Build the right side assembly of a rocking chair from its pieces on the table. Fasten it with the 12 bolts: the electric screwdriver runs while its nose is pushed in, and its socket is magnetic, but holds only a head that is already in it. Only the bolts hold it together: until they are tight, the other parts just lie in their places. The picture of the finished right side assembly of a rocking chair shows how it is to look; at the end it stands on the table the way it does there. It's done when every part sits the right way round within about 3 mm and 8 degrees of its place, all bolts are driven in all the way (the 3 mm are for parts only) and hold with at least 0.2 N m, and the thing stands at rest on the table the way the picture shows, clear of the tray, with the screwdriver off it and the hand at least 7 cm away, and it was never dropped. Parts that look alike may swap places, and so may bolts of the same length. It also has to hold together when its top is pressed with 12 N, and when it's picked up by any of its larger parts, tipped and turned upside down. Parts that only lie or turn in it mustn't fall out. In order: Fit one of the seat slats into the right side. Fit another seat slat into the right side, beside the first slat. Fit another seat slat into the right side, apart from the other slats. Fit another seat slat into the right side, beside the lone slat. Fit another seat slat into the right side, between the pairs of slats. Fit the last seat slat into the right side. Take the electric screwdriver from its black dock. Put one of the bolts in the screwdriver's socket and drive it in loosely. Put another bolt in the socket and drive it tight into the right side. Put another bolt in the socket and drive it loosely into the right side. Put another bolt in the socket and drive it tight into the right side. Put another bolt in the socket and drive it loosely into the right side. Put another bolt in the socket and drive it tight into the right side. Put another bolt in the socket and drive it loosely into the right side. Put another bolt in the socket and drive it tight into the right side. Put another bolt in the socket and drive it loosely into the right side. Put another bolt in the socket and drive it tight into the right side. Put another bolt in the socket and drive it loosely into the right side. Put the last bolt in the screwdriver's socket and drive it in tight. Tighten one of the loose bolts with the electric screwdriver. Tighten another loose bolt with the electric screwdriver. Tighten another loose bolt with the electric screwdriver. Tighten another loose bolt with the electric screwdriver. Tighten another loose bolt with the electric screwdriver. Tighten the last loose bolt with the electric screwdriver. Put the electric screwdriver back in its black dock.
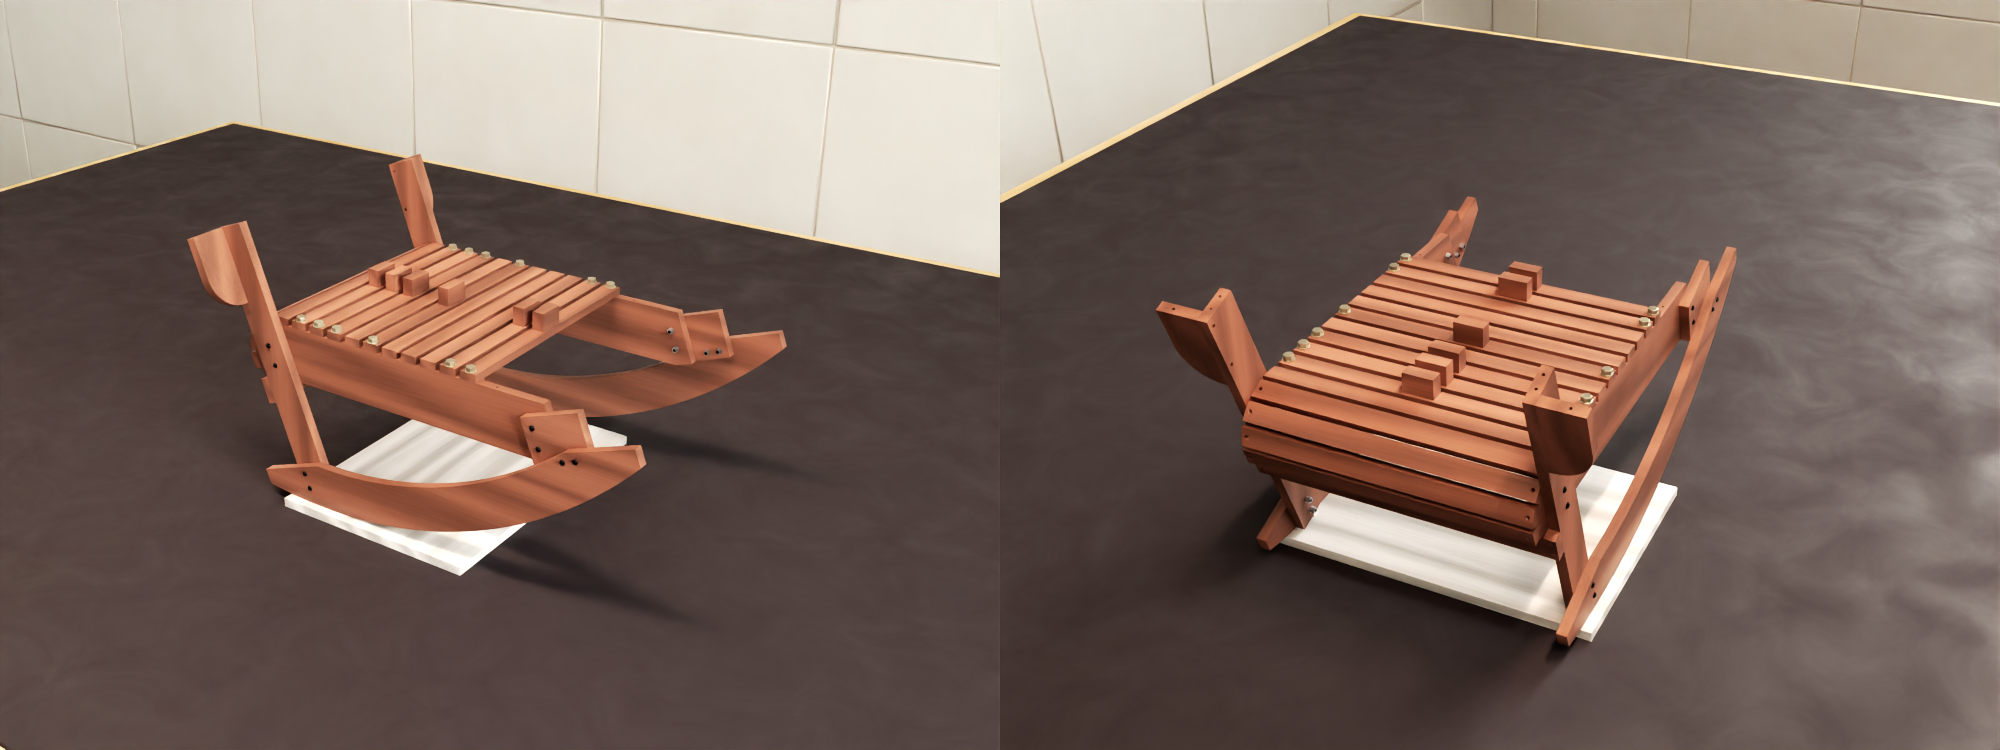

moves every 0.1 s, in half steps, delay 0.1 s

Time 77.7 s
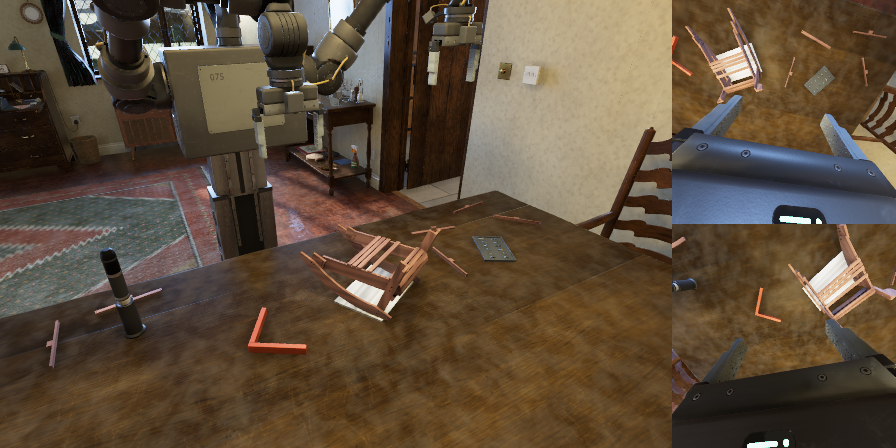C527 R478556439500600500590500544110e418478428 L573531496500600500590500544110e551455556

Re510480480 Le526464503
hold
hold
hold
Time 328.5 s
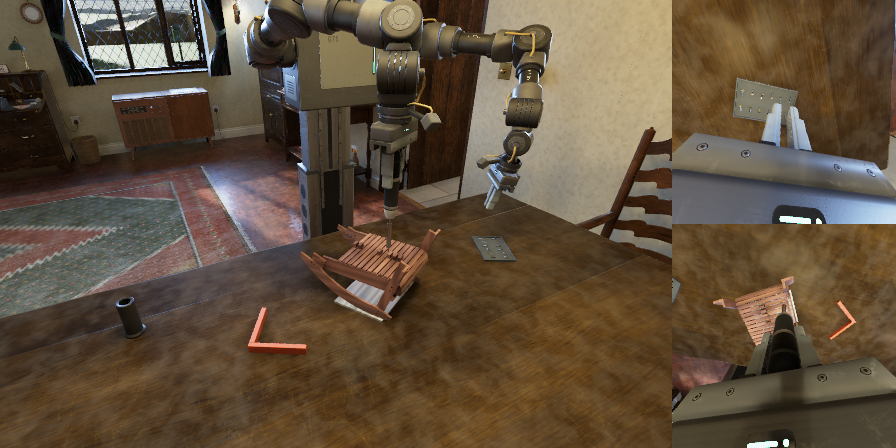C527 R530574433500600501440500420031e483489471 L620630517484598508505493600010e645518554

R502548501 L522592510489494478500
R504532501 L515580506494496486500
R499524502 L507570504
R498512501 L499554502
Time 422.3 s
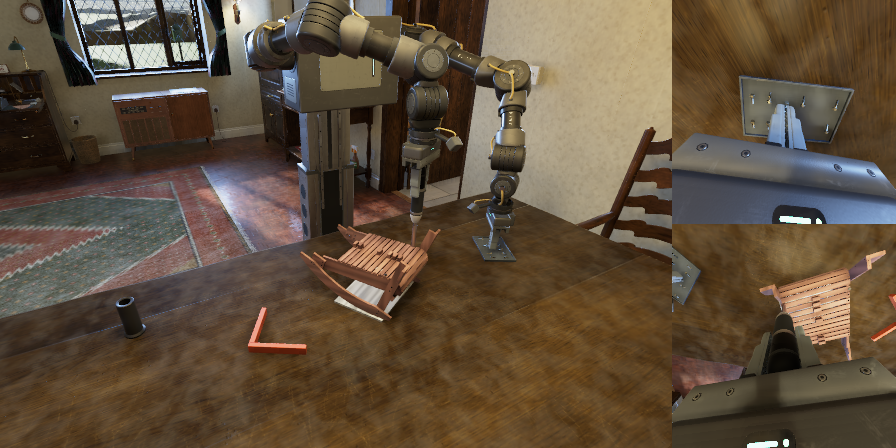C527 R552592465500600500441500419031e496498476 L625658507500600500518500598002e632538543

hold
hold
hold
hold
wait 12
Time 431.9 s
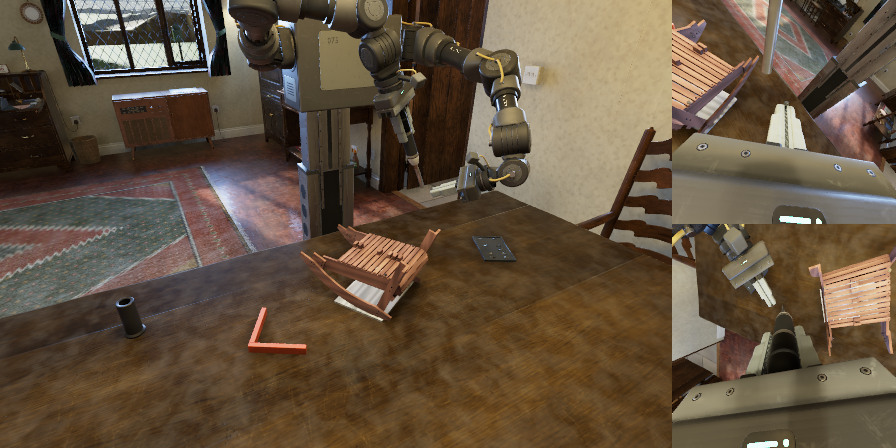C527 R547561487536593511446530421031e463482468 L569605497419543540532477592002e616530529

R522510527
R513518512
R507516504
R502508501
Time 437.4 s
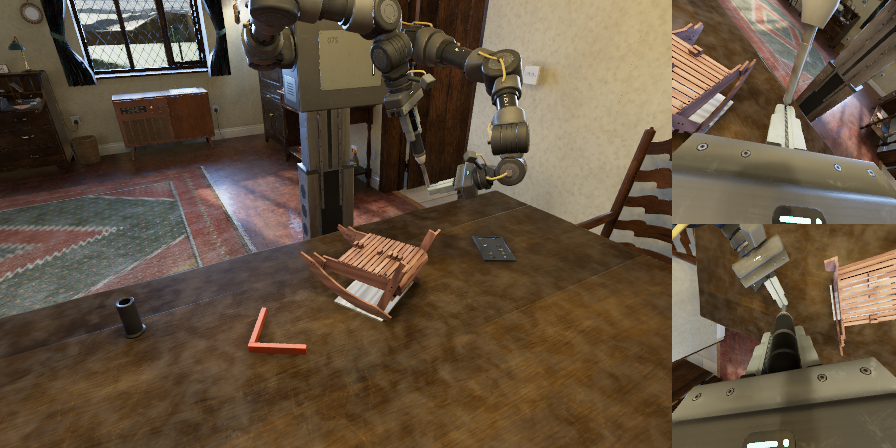C527 R553564494534593510445529421031e472483470 L567604499418541540532475591002e618530530

L498498501494482498500
L499500502488468497500
L501498502487462496500
L504498501485460496500
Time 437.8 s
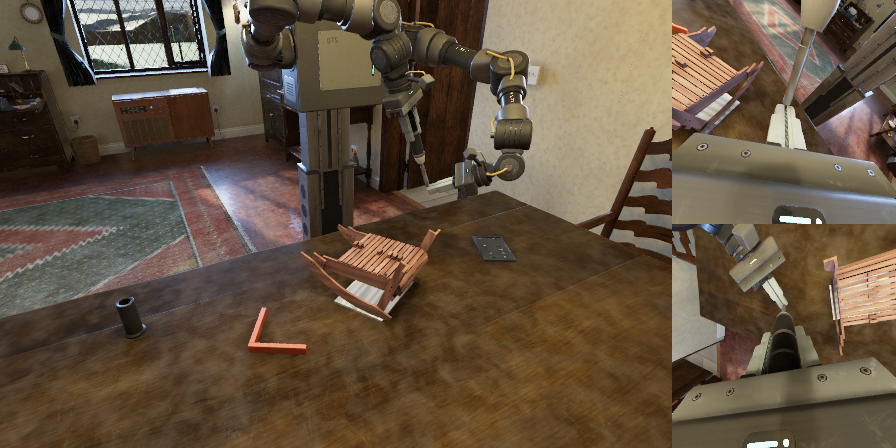C527 R552564494534593511446529421031e471483470 L566604499414543529521478595002e627532537

L502498501485460496500
L498498499485460496500
L496498499486462498500
L498498499486462498500
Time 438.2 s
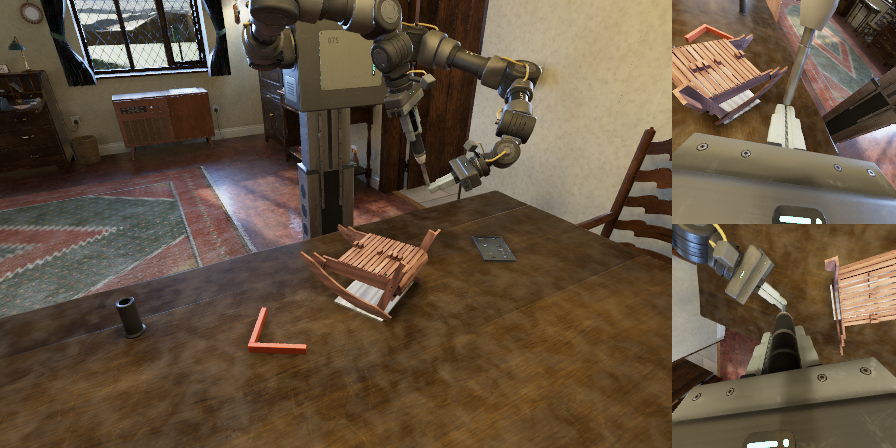C527 R553564494534593511445529421031e471483470 L567604499412548499493489599001e643540557

L500498500486462498500
L500498500485462496500
L500498500485462496500e519520566
L500498500487460496500
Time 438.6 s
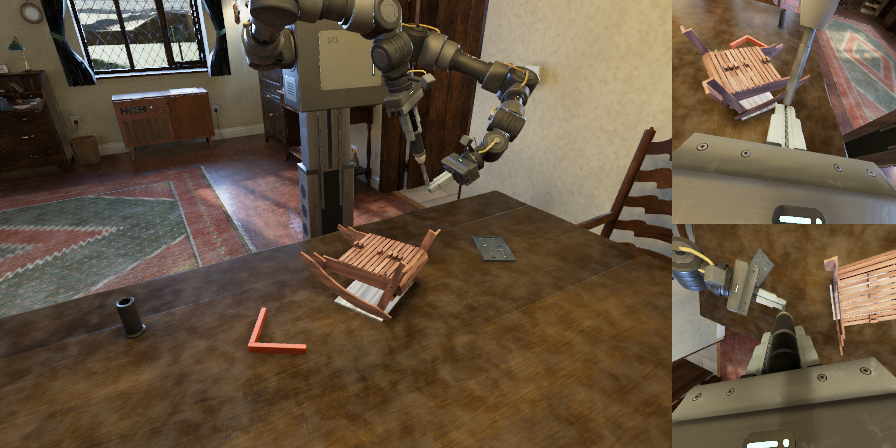C527 R553563494534593510445529421031e472483470 L567604499417548471466499594002e649546573

L500498500486460498500
L498498501484462498500
L498498499485462496500
L498498499485462496500
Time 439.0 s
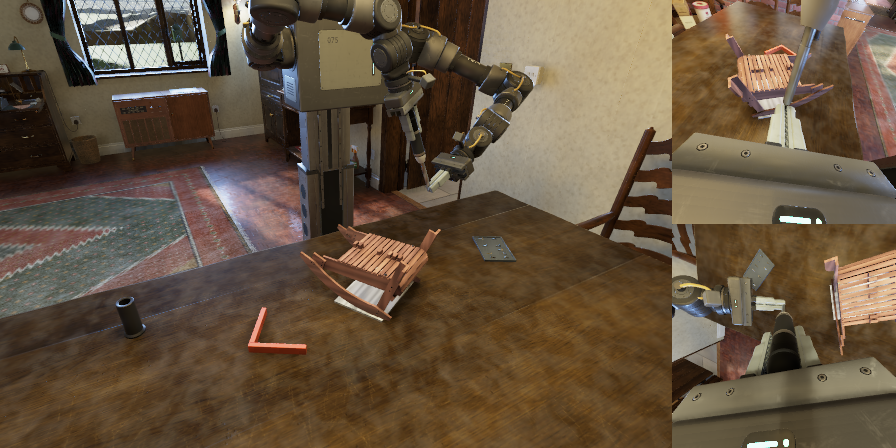C527 R553563494534593511446529421031e472483470 L567603499431546445442509581002e651551585

L498498499485462496500
L498498499487468496500
L498496499492480498500
hold
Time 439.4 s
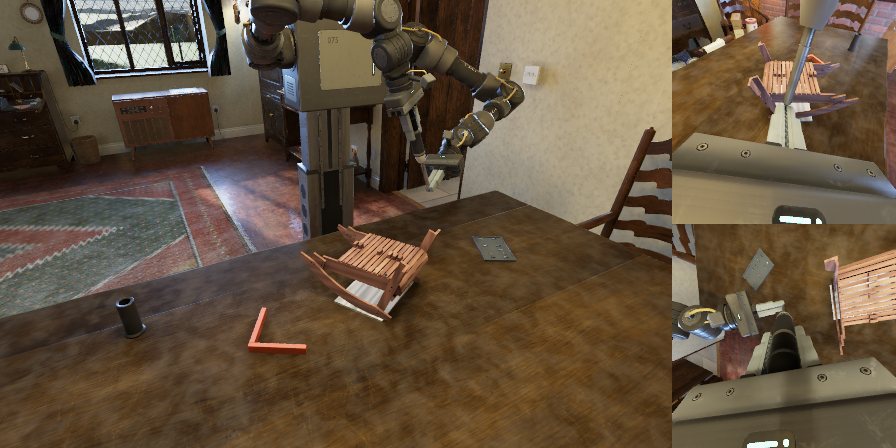C527 R553563494534593511445529421031e472483470 L567603499450542424423519561002e648559592

L498496499499500502500
R500500500 L498498499
hold
L498498501
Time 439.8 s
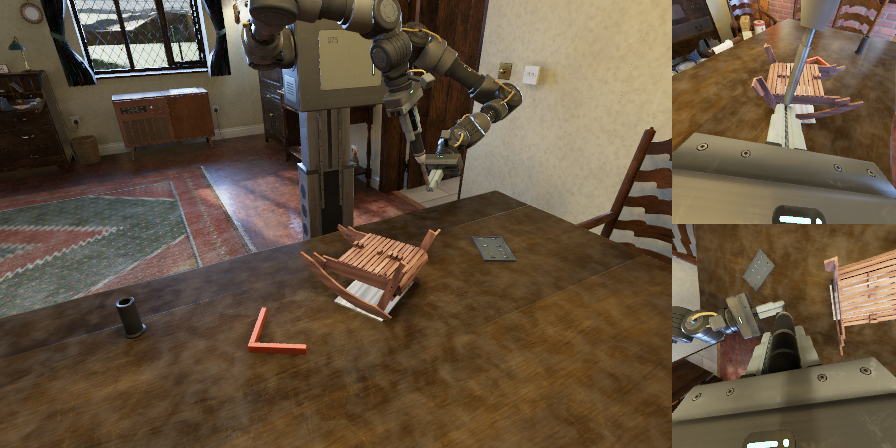C527 R553563494534593510445529421031e471483470 L567603498452541423421519559002e648561593

hold
hold
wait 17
L498498499502512501500
L498498501508526502500
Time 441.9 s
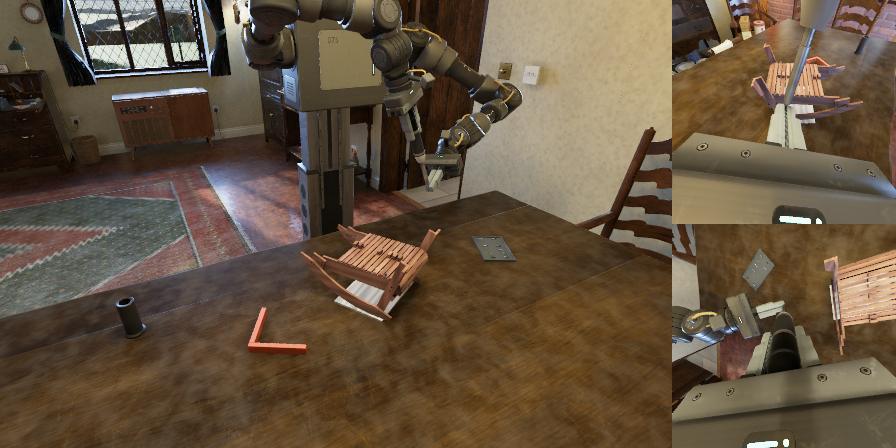C527 R553563494534593510445529421031e471483470 L567603499452541423422519559002e648561593

L499498502513536504500e520450464
L500498500515538506500
L500498500515538506500
L500496500513538504500
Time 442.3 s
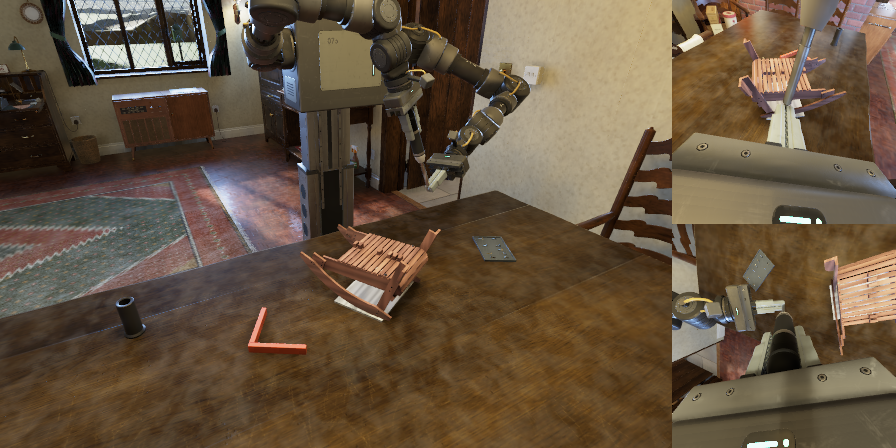C527 R552563494534593510445529421031e471483470 L567603499435545438436512576001e651553587

L499496502513538504500
L498498499513540504500
L498500501513540504500
L498500499513538504500
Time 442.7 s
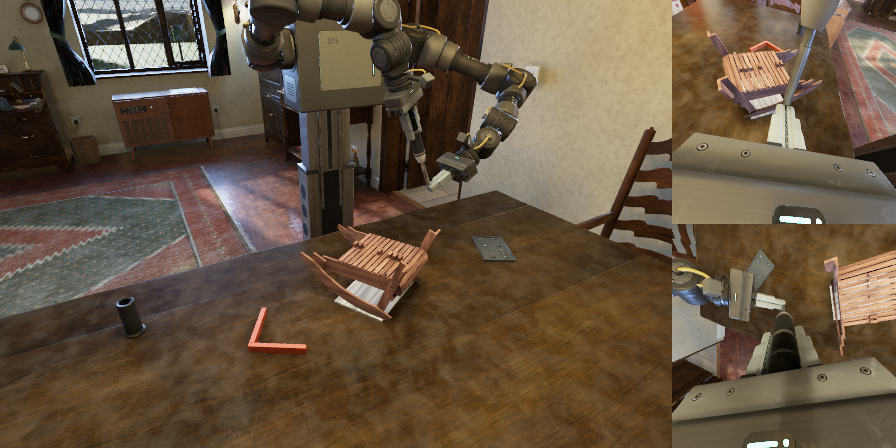C527 R553563494534593510445528421031e471483470 L567603499420548463459502591001e650547577

L500500500515538504500
L498500501515538504500
L498500501513538504500
L498500501513540504500
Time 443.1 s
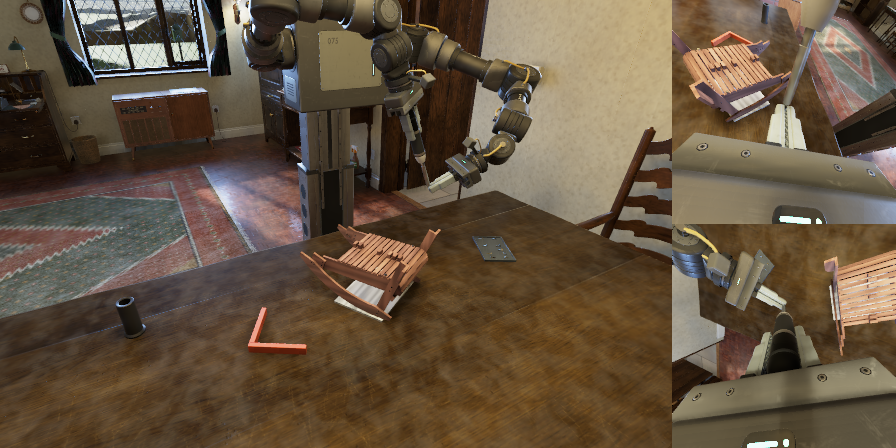C527 R553563494534593510445528421031e472483470 L567603499412547491485491599002e645542562

L500500500513540504500
L500502500514538502500
L499504502514538502500
L498504501514538502500
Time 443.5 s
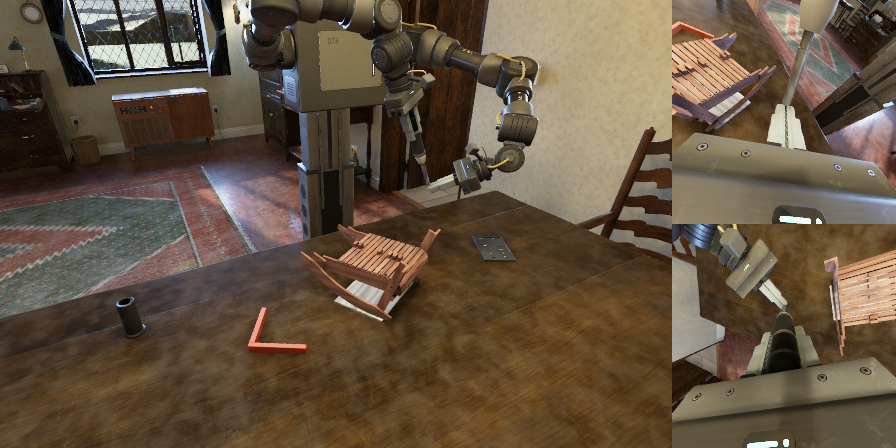C527 R553564494534593510445528421031e472483470 L567603499412544520513481597001e633535543

L500500500510528501500
L500498500e466486474
hold
hold
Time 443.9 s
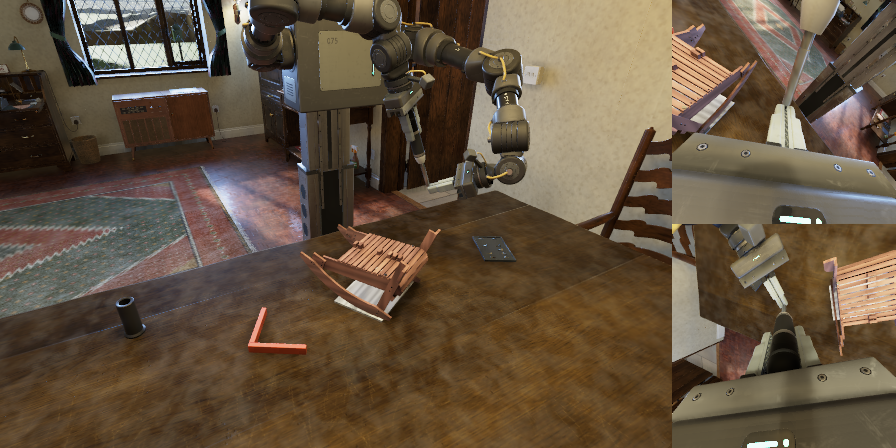C527 R552564494535593510445529421031e472483470 L567603498418541540532475592002e618530530

hold
hold
hold
hold
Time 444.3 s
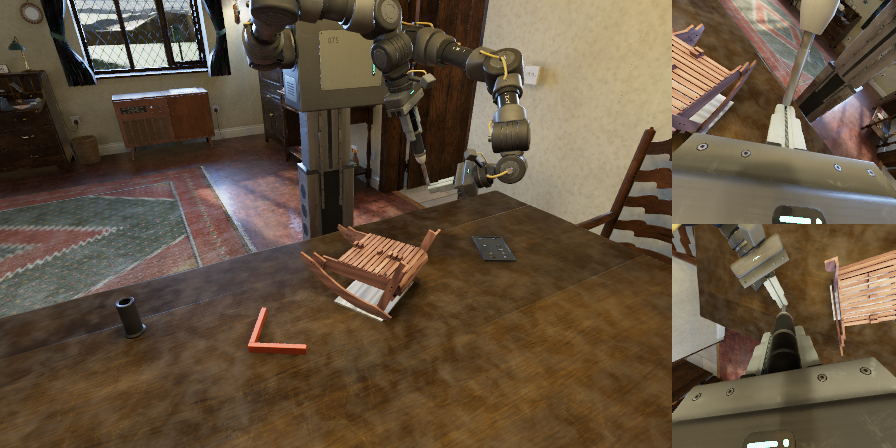C527 R553564494534593510445528421031e472483470 L567603499418541539531475592002e618530530

hold
hold
hold
hold
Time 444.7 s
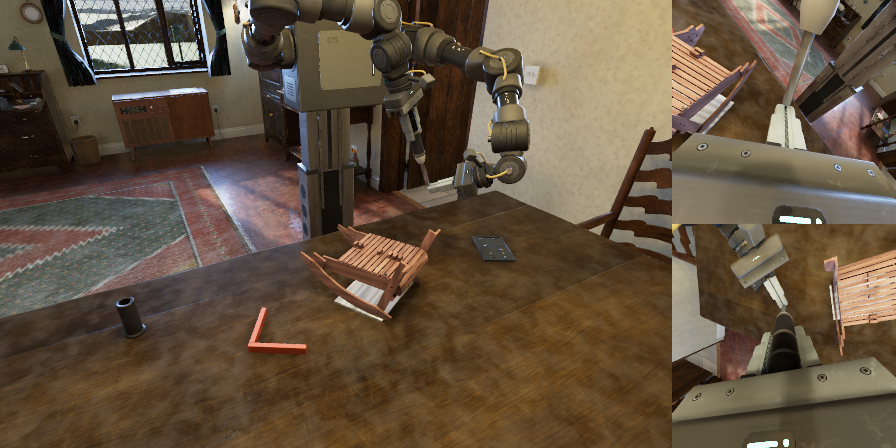C527 R553564494534593510445529421031e472483470 L567603499418541539531475592002e618530530

hold
hold
hold
hold
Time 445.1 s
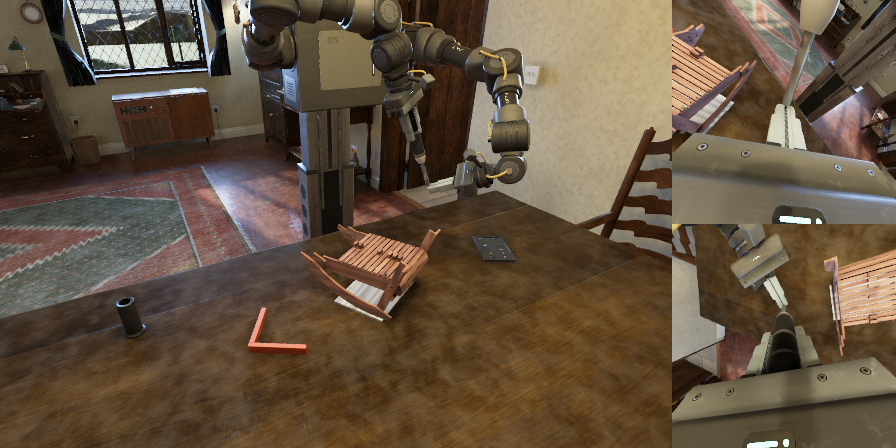C527 R553564494534593510445529421031e472483470 L567603499418541539531475592002e618530530

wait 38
L500500500500500500515
L500500500500500500508
hold
L498500501
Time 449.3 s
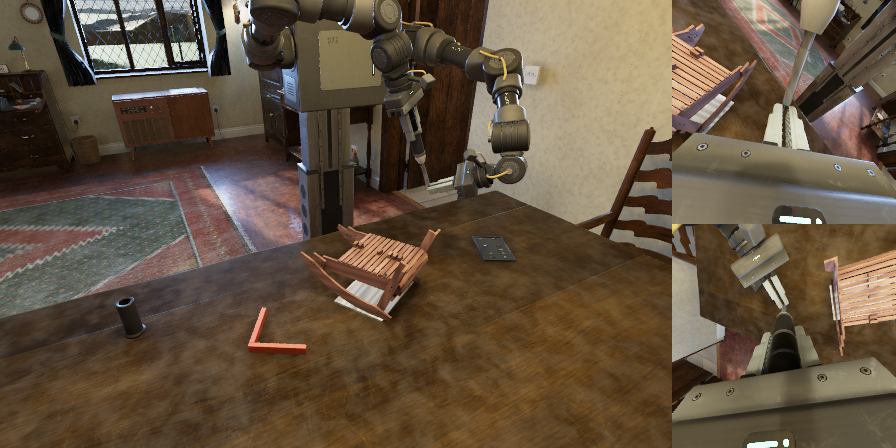C527 R553563494534593510445529421031e472483470 L567603499418541539531475592014e618530530

hold
hold
hold
hold
L504500499
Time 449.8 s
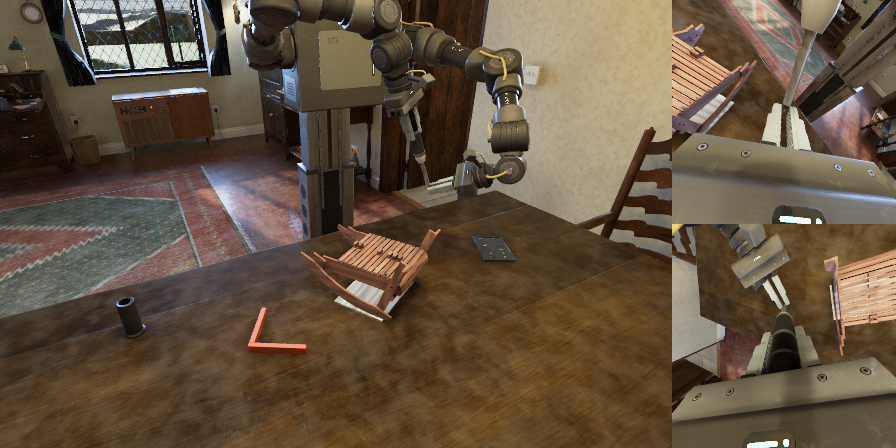C527 R553563494534593510445529421031e472483470 L567603499418541539531475592010e618530530

L520500495
R497496497 L538504490499500498500
R492488485499500502500 L563520489494500486500
R483486466498500506500 L581538492489500472500
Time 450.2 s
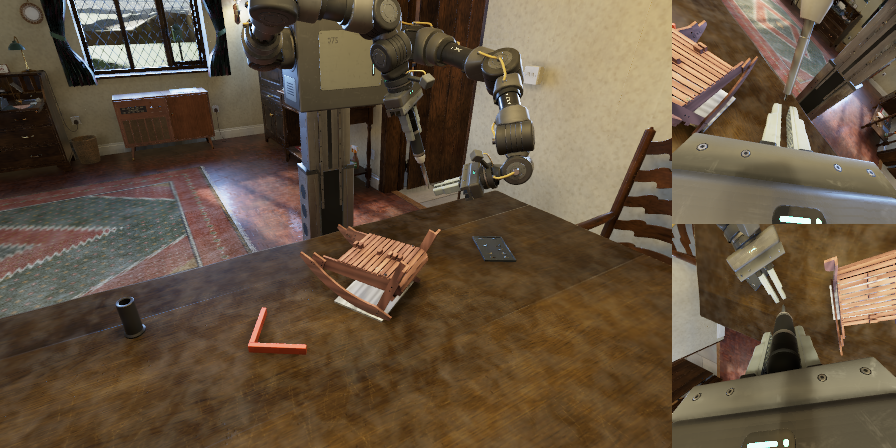C527 R552563494534593510446529421031e471483470 L572604497418542539531475592010e618529529

R472494438497500510500e481482501 L591556501484498460500
R462504414496500513500 L593564508482498453500
R456508398494500515500 L596568512481498451500
R455508394493500517500 L596570512479498450500
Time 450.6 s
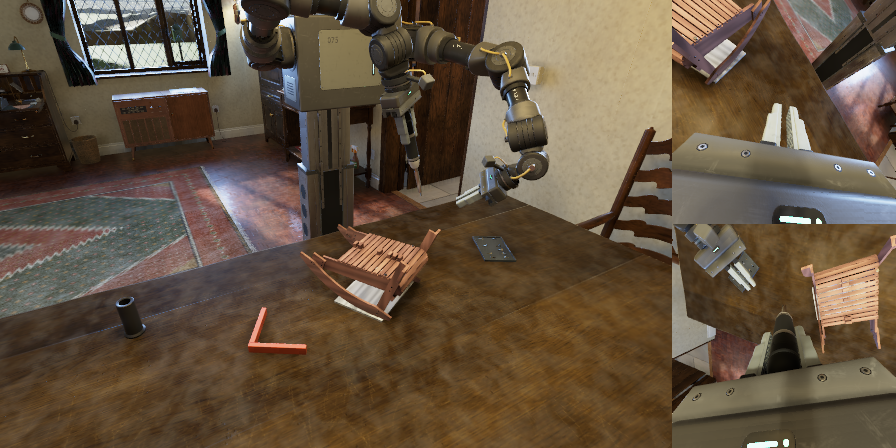C527 R547562483528596509444524421031e468480470 L588614497431564533525478594010e621526531

R456508392493502519500 L597570511479498450500
R459506395493502517500 L597568509479498450500
R456508396493500517500 L599568509479496450500
R455510400493500517500 L596566506478496452500e530512527
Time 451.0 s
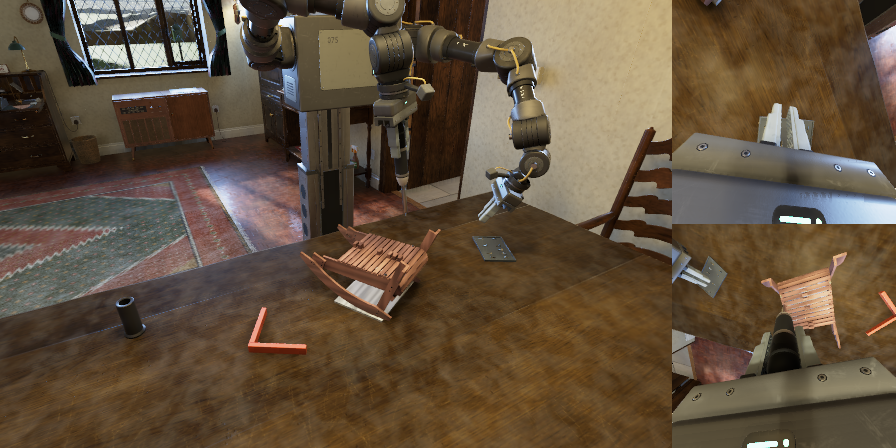C527 R538565461516599505441514420031e468479470 L608628499457588521517485597010e628523536

R455514400493500519500 L596566506477496450500
R461522408493500517500 L590564506478496452500e525534530
R470536429494500513500 L572564503482498462500
R479552455 L551566504489498474500
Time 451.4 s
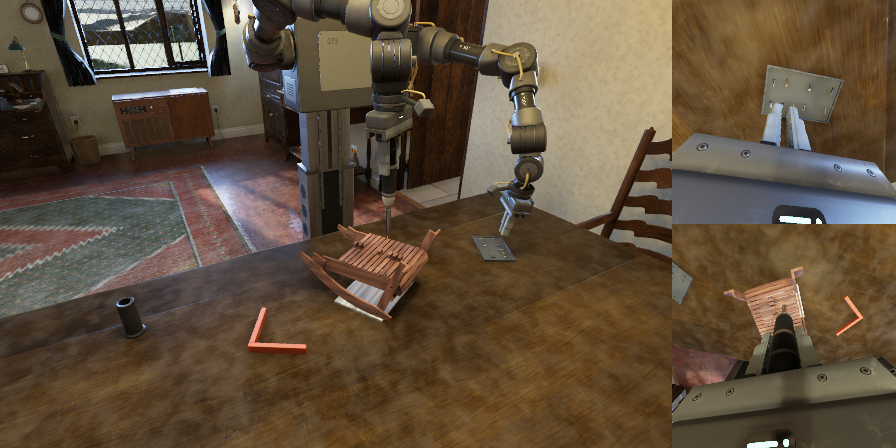C527 R528569439503600501440503420031e475481471 L630643500491600504510497599010e633527541

R488562478499500504500 L527562501494498486500
R493560490 L508552500
R499550498 L498538499
R501538502e502534492 L499524502
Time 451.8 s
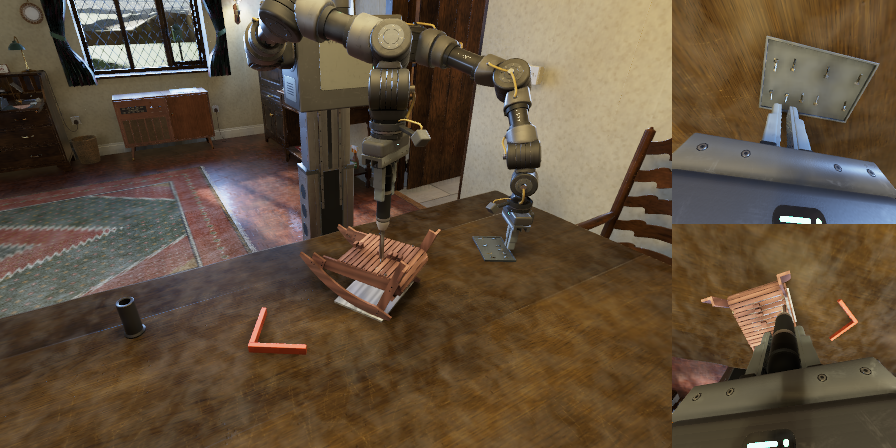C527 R526581434500600501440501420031e479490470 L635655501500600500509500600010e631537542

R501528502 L499512502
R501518502
R499508502
hold
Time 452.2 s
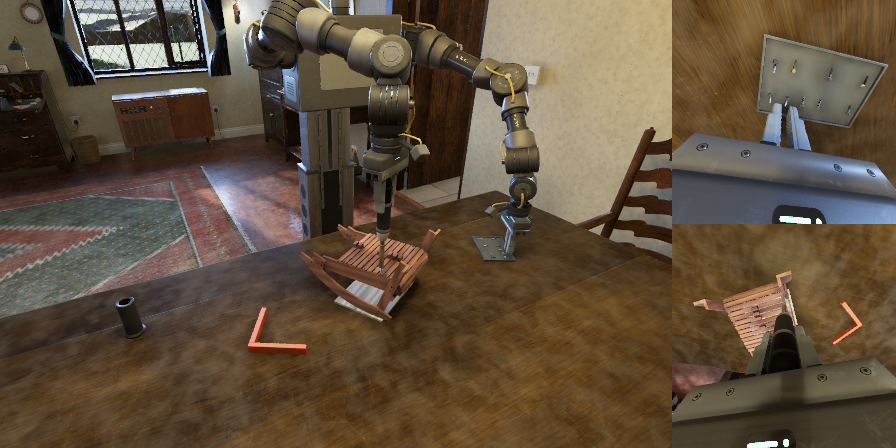C527 R527587434500600500440500420031e479495469 L635658501500600500509500600010e629540542

hold
hold
hold
hold
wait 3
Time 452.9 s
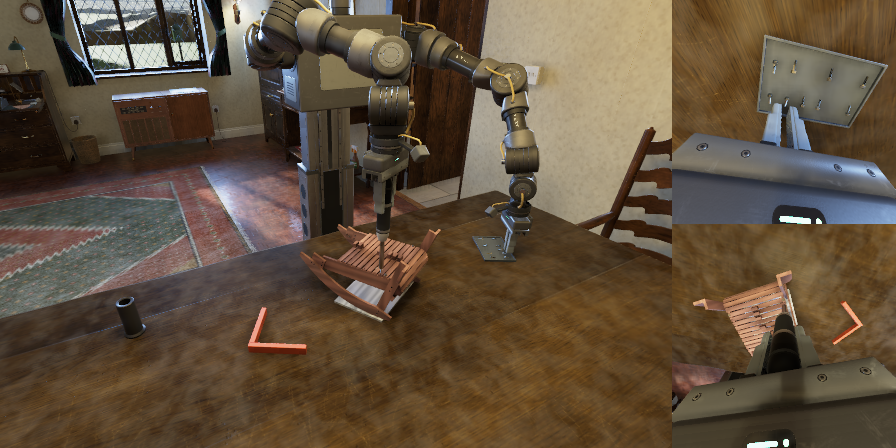C527 R527587434500600500440500420031e479495469 L635658501500600500509500600010e629540542

hold
hold
hold
hold
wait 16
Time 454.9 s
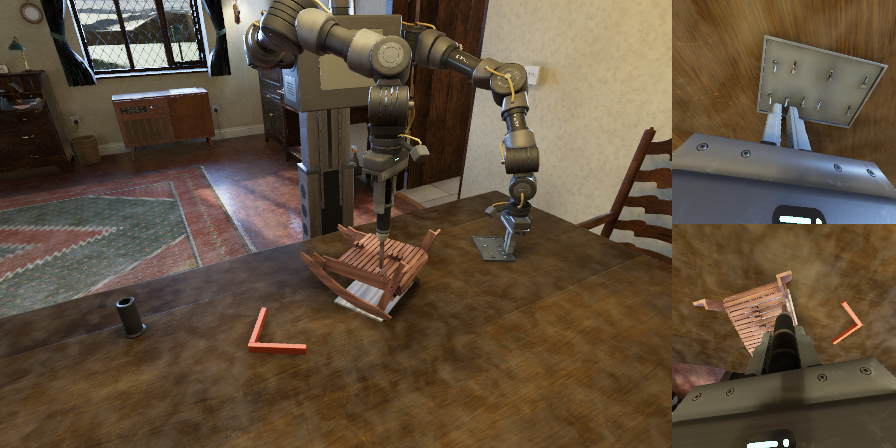C527 R527587434500600500440500420031e479495469 L635658501500600500509500600010e629540542

hold
hold
hold
hold
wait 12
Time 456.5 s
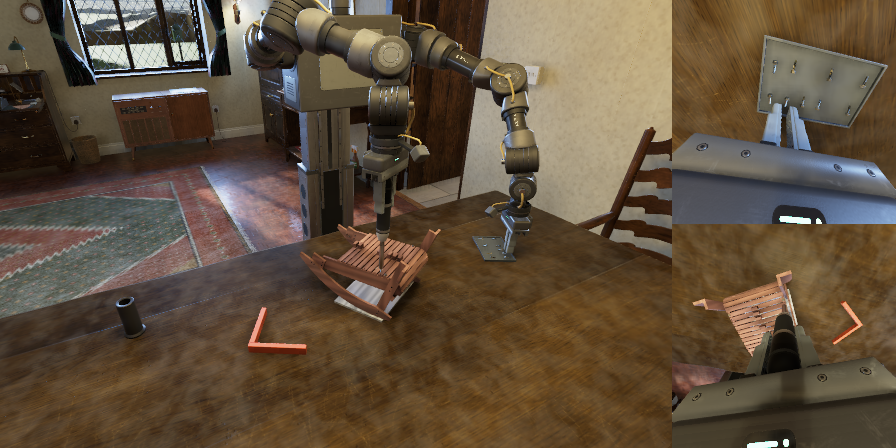C527 R527587434500600500440500420031e479495469 L635658501500600500509500600010e629540542

hold
hold
hold
hold
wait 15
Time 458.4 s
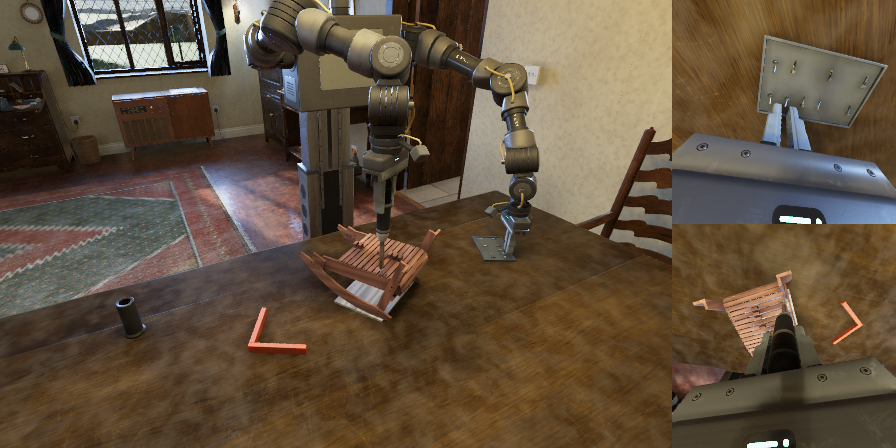C527 R527587434500600500440500420031e479495469 L635658501500600500509500600010e629540542

hold
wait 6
R498500499
R499500498
R499500498
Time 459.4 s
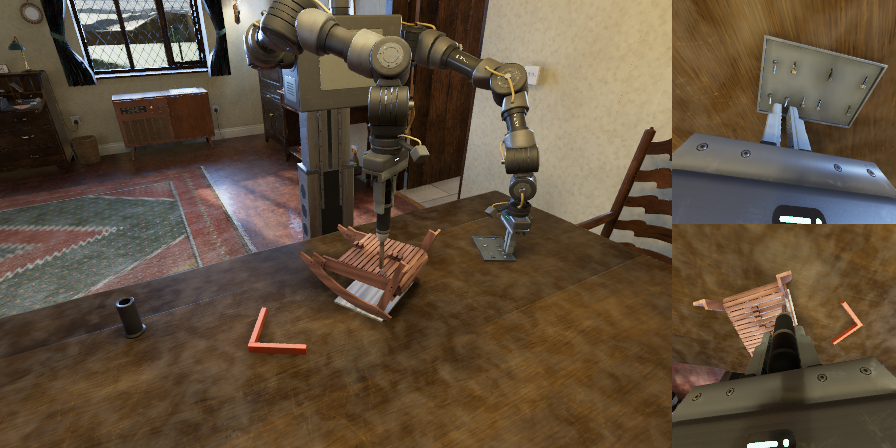C527 R526587434500600500440500420031e479496469 L635658501500600500509500600010e629540542

R500500500
hold
R499500502
R500500500
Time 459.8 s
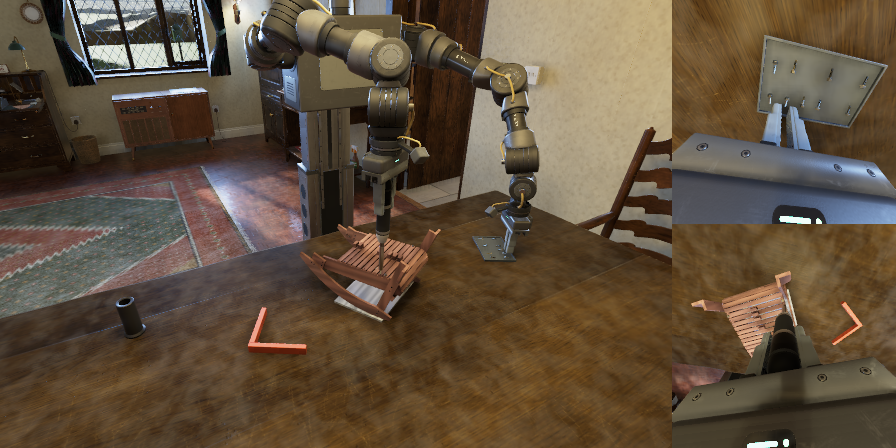C527 R526588434500600500440500420031e479496469 L635658501500600500509500600010e629540542

R500500500
hold
R499500502
hold
hold
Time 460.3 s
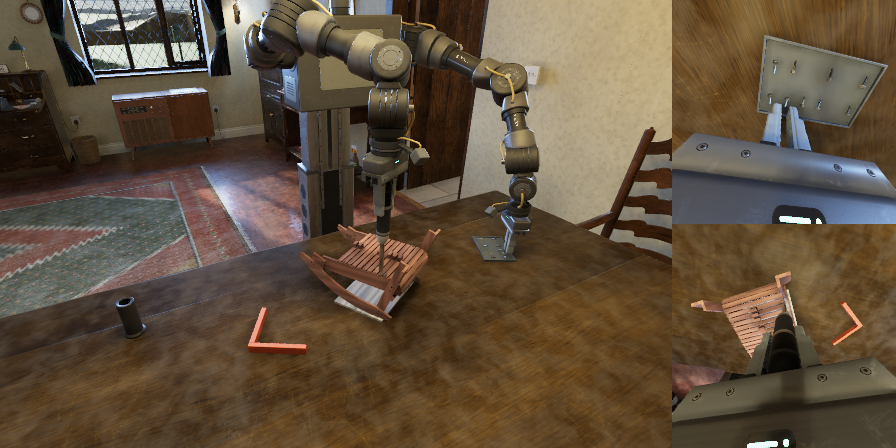C527 R526588433500600500440500420031e479496469 L635658501500600500509500600010e629540542

R499500502
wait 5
R500502500
hold
hold
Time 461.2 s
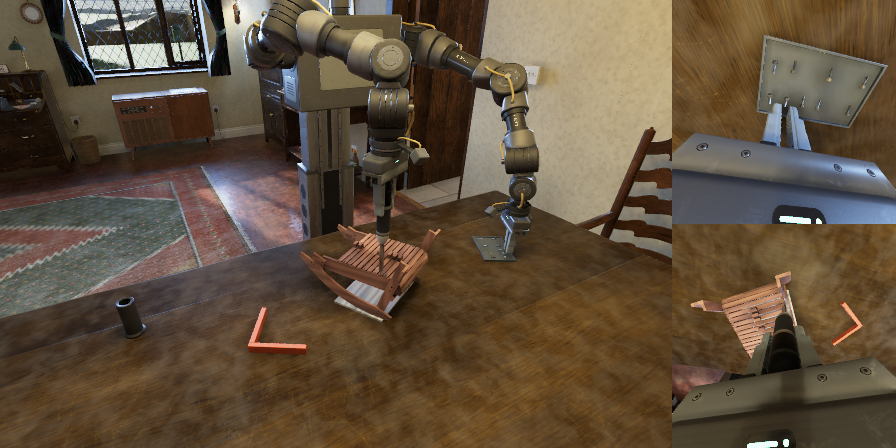C527 R526588434500600500440500420031e479496469 L635658501500600500509500600010e629540542

hold
hold
hold
hold
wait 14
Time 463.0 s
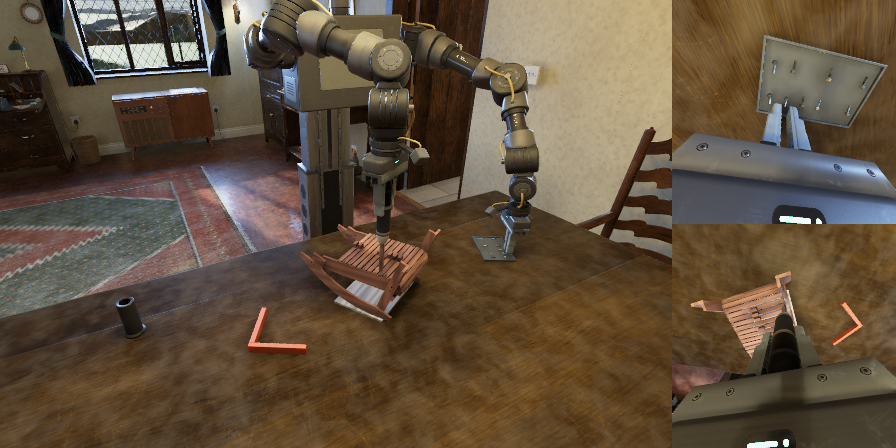C527 R526588434500600500440500420031e479496469 L635658501500600500509500600010e629540542

hold
hold
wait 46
R499500502
hold
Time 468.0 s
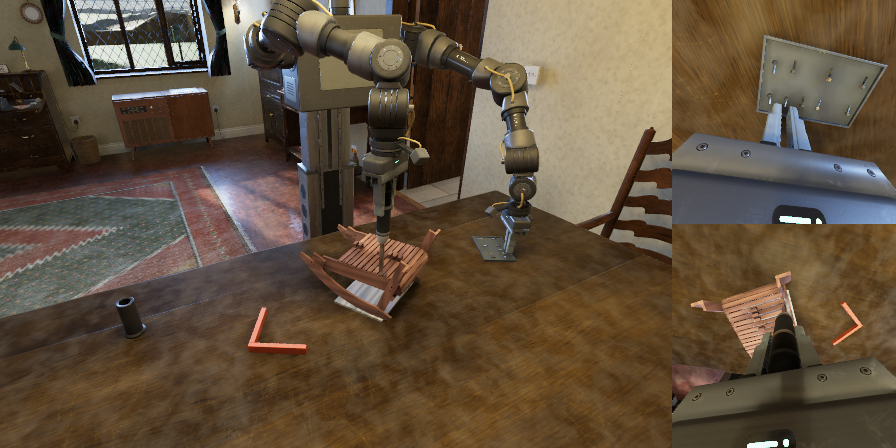C527 R526588434500600500440500420031e479496469 L635658501500600500509500600010e629540542

R501498502
R501498504
hold
R499498504
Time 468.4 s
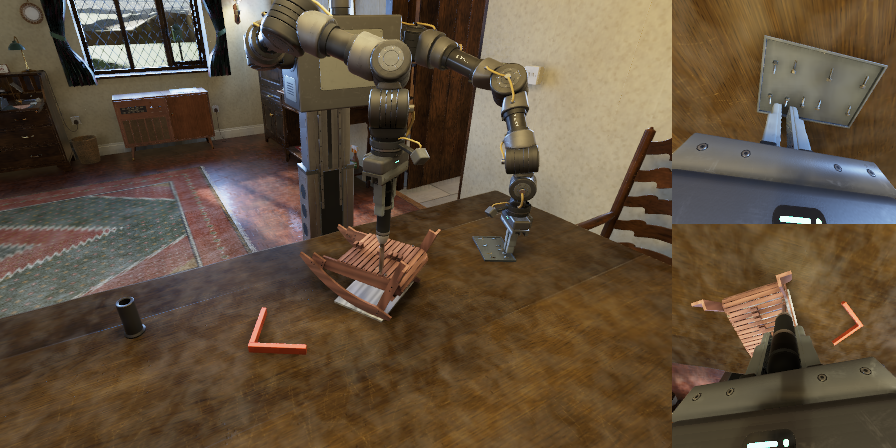C527 R527588434500600500440500420031e479496469 L635658501500600500509500600010e629540542

R499498502
hold
hold
R499498498
hold
